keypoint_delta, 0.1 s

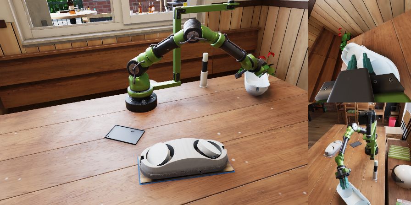R 553 421 1063, 63 45 63, 43 48 -77, 22. Camera 556, -2 49 87, 100 5 0

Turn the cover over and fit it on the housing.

R497495499495495506484516505
